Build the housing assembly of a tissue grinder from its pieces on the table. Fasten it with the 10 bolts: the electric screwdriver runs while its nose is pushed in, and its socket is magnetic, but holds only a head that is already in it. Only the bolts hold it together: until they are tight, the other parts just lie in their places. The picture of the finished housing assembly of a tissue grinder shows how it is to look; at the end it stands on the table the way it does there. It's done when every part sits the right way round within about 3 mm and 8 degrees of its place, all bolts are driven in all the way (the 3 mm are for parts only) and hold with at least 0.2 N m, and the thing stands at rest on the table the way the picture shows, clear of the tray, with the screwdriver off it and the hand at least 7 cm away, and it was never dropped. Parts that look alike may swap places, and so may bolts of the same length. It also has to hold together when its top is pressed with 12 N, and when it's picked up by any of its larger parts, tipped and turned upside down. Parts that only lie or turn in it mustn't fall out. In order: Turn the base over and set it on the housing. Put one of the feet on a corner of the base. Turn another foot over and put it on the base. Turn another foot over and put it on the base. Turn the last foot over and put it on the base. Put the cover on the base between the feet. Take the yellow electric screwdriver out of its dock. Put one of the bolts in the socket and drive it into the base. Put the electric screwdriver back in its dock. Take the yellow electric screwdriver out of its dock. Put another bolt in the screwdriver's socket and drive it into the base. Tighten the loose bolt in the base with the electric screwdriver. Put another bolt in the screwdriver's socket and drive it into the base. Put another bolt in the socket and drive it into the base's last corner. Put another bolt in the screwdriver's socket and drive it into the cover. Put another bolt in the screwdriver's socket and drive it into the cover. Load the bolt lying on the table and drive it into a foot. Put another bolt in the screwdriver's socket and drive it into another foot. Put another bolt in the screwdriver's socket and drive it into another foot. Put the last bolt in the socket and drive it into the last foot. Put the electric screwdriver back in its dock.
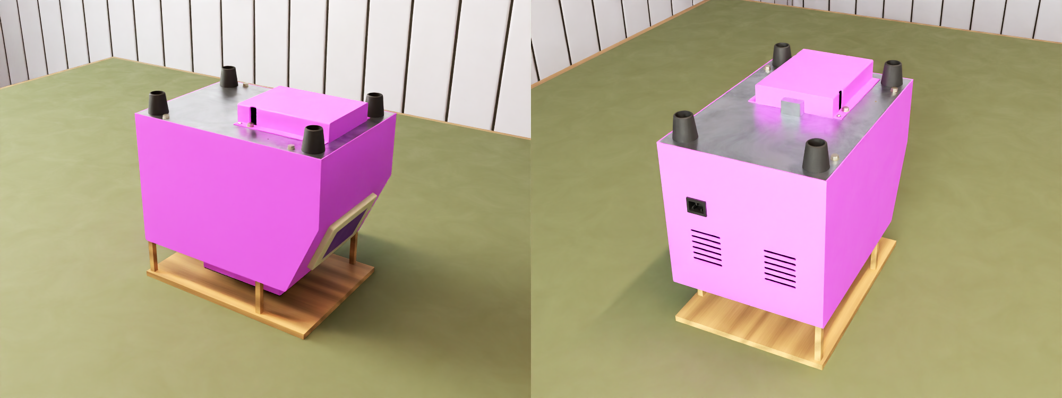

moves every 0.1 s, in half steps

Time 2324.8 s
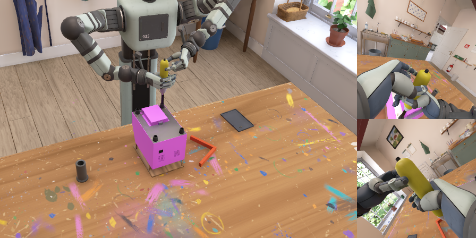C539 R510727589594497535535499406000t512548596i517537603m504532600r490537600e408688606 L501713586412533467465500594016t513480604i513440605m506462553r492464547e573666674

hold
L500502502
R500508502
Lt504464483
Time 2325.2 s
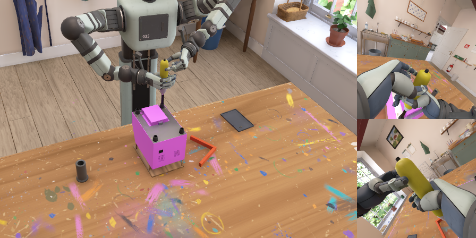C539 R510727589594497535535499406000t512548596i517537603m504532600r490537600e409688606 L501713586412533467465500594016t513480604i514440605m506462553r492464547e573666674

Rr500499500
hold
L500500502
R500508502 L500502502
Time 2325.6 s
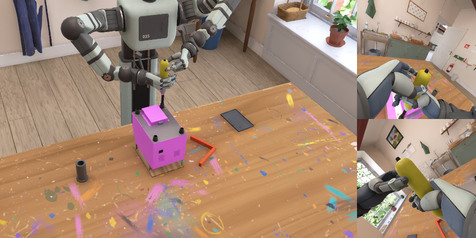C539 R510727589594497535535499406000t512548596i517537603m504532600r489537601e409688606 L501714586412533467465500594016t513480604i514440605m506462553r492464547e573666674

Rr501498499
hold
hold
hold
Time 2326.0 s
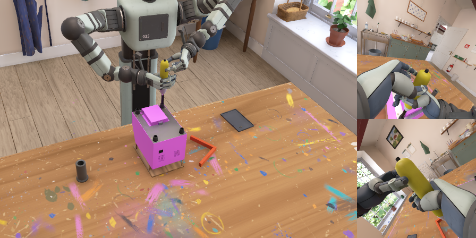C539 R510727589594497535535499406000t512548596i517537603m504532600r490536600e409689606 L501714586412533467465500594016t513480604i514440605m506462553r492464547e573666674

hold
R500508502t505516491 L498502500
hold
hold
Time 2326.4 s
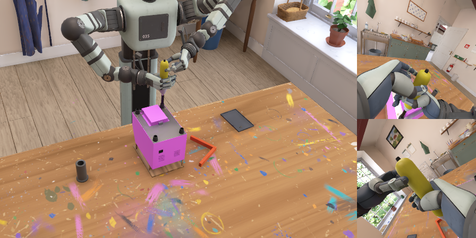C539 R510728589594497535535499406000t511548597i517537603m504532600r490536600e409689606 L501714586412533467465500594016t513480604i514440605m506462553r492464547e573667673

R500506502 L500500502
Rr500499500
Lt504464483
hold
